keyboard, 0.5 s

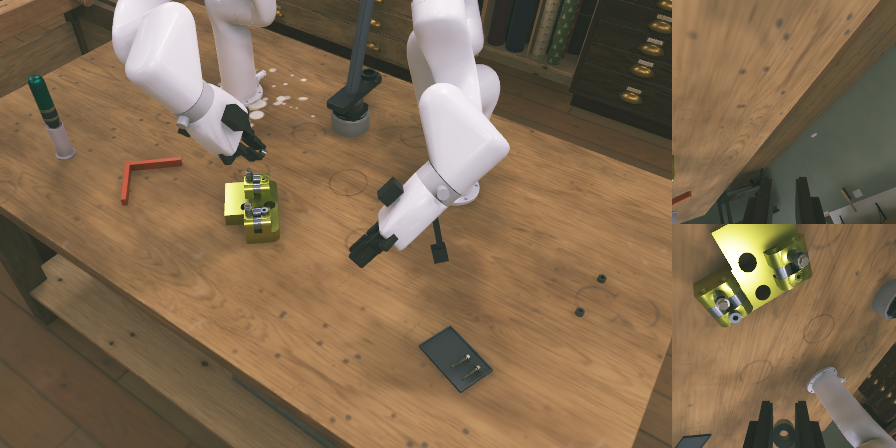R -157 707 879, 50 83 26, 24 -42 88, 15. L 53 740 653, -69 68 -25, -4 -38 -92, 16. Camera 947, 0 72 69, 100 -1 0

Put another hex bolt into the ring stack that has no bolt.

R> d4 f26 w1 k4 q12 j16 x7 L> d72 f41 s37 i10 q16 l8
